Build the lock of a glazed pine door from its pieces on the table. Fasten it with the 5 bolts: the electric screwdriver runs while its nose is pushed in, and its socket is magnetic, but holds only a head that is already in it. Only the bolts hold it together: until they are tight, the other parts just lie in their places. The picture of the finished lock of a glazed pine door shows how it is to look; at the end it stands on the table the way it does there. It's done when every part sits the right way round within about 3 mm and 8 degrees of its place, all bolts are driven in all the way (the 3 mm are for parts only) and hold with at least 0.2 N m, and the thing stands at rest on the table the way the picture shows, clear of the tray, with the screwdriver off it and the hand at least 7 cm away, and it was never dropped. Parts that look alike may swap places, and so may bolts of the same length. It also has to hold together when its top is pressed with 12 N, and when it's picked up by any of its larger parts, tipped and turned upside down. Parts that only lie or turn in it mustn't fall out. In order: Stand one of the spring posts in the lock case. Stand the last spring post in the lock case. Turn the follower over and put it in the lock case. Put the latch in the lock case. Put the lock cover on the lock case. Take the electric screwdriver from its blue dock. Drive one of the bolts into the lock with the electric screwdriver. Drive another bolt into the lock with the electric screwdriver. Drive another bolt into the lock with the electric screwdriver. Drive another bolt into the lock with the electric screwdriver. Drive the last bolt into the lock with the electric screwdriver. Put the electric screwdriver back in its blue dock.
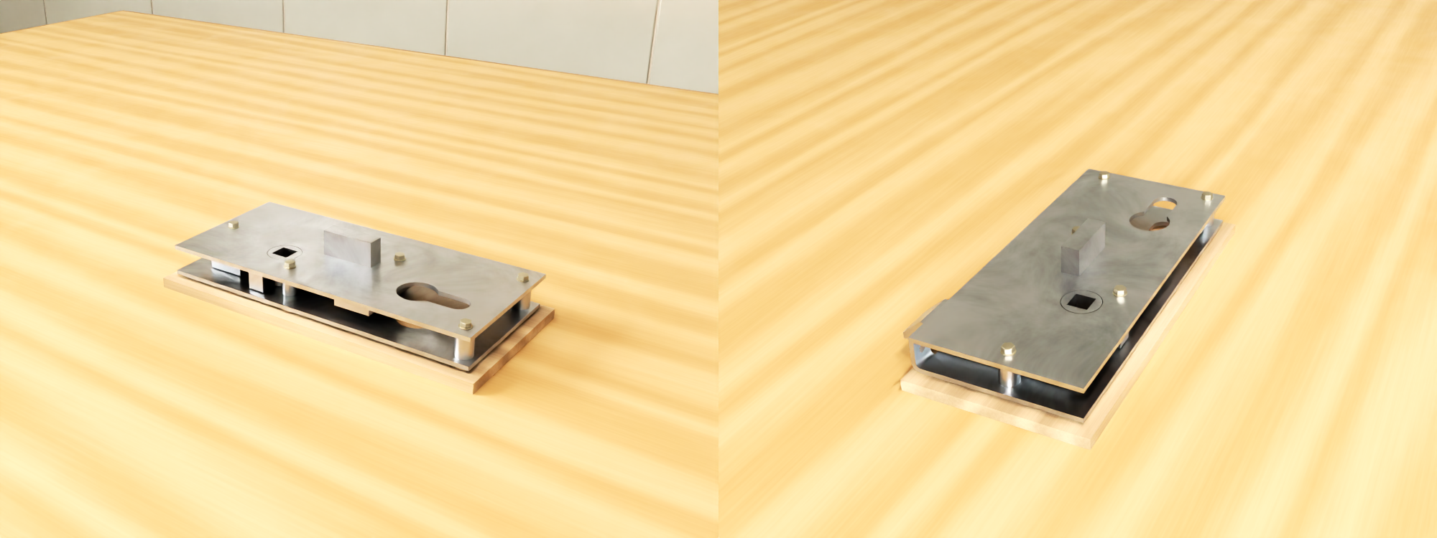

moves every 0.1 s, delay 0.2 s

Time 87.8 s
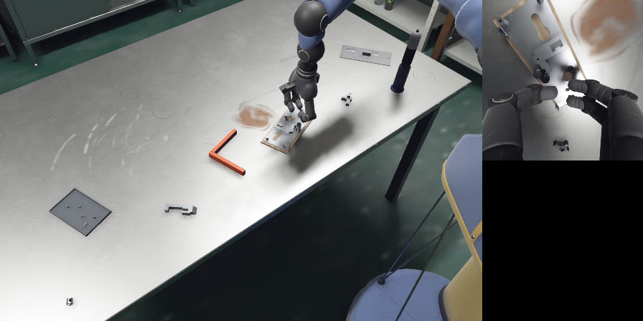C549 R545735513497600509457490590015t500481659i515518660m485518660e617623580

R499498505
hold
hold
R501498499500500500500
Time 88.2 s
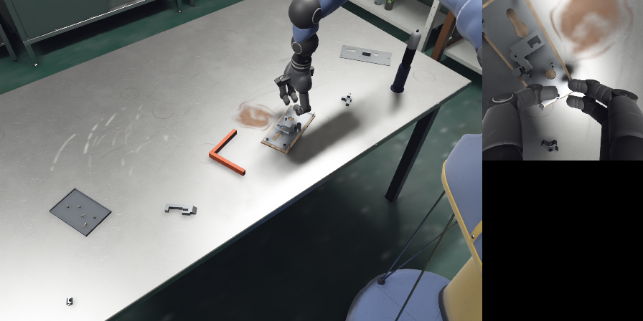C549 R542735520497600509457490590015t500481659i515518660m485518660e621625581

hold
hold
hold
hold
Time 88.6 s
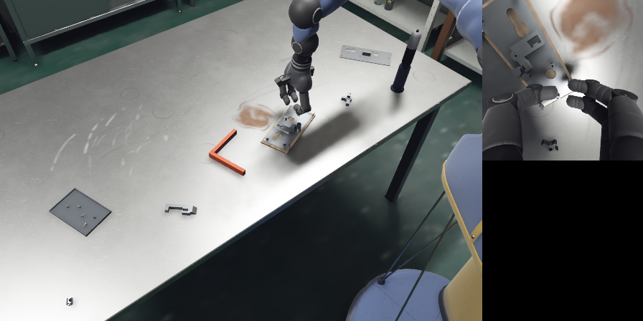C549 R542735520497600510457490590015t500481659i515518660m485518660e621625581

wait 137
R501497499t500497499i500503500m500503500
R501492499
R501488499t500498500
R500486499
R500486499e503494500
R500489499
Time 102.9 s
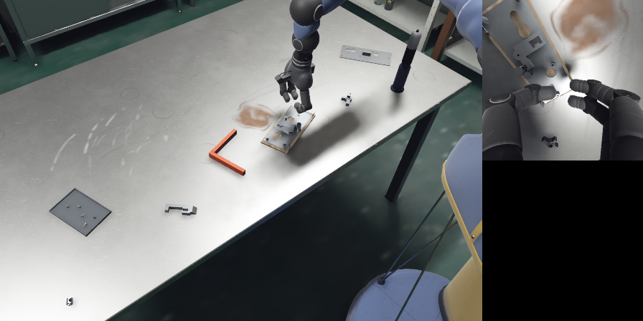C549 R542732520497600510457490590020t500478659i515520660m485520660e622624581

hold
hold
R501498499
hold
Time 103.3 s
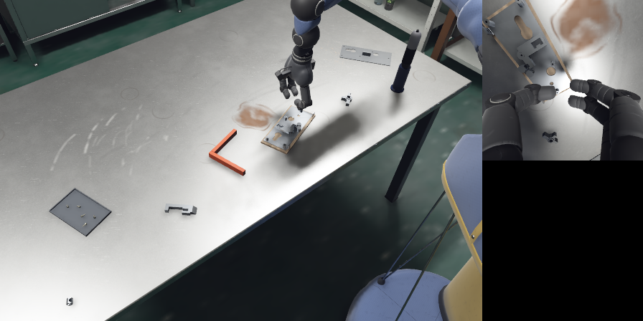C549 R542729520497600510457490590020t500478659i515521660m485520660e622622581

hold
hold
B500500508
R501499499 B500500522
B500500537
